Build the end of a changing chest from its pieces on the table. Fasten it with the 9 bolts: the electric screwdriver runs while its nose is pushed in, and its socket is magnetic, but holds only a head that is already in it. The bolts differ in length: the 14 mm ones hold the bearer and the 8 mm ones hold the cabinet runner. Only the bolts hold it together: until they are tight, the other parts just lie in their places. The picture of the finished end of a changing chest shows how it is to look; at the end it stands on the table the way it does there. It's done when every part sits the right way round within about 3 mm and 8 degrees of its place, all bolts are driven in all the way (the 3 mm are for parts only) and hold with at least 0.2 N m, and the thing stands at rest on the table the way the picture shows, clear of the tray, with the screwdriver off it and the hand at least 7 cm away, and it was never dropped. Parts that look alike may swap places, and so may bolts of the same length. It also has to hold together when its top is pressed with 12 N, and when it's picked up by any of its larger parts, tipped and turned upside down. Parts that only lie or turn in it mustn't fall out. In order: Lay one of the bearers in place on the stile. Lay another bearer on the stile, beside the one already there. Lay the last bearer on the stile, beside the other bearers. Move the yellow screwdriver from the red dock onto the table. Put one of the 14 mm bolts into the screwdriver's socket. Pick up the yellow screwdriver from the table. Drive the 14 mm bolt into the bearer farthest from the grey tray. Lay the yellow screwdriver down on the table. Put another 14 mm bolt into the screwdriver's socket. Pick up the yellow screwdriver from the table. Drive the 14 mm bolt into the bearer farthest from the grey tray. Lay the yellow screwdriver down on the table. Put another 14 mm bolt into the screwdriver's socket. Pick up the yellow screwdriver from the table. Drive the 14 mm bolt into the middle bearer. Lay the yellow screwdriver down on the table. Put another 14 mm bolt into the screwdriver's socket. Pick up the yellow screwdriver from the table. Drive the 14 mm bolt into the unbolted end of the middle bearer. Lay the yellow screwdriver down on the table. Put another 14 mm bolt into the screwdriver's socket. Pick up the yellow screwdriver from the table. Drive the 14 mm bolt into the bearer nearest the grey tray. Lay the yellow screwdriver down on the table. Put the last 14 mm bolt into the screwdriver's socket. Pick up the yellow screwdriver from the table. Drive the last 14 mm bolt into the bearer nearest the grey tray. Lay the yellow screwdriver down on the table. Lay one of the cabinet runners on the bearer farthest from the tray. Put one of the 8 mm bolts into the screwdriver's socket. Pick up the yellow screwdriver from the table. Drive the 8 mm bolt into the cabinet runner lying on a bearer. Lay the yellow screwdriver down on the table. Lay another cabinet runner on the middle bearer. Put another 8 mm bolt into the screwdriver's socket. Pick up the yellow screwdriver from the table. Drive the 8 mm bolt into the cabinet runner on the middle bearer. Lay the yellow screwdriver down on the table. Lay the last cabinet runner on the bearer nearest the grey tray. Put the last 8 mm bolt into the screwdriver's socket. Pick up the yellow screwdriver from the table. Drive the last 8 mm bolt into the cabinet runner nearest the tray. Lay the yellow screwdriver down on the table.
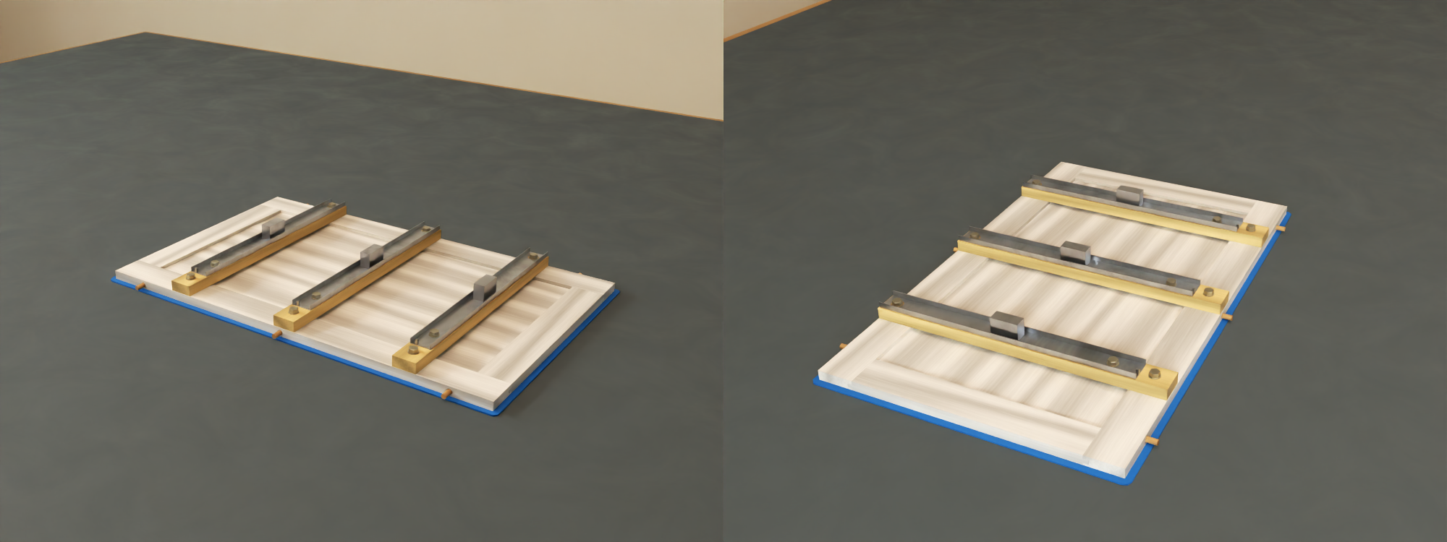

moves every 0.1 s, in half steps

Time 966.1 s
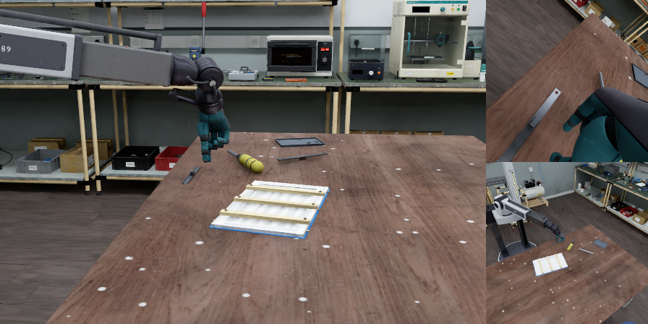C515 R474586587497597475512525596015t515523622i515572623m507536586r491531578l482532570e454526562

hold
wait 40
R498502499502500501500
R494504499504500500500
R486506502510502498500
R478510504517502497500
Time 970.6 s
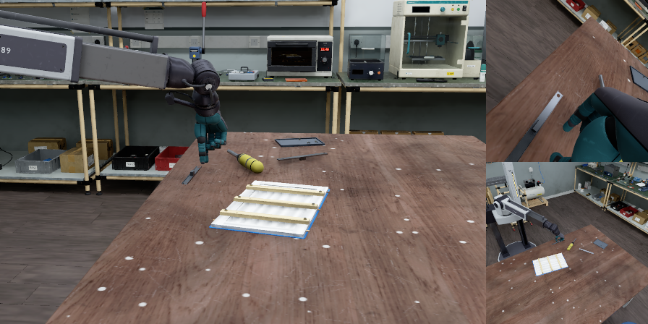C515 R472587588497598480513520597015t515523622i515572623m507536586r491531578l482532570e451527561

R472514506520502497500
R468516506521502497500
R470518505521502497500
R476520503519502498500
R483520503514502498500
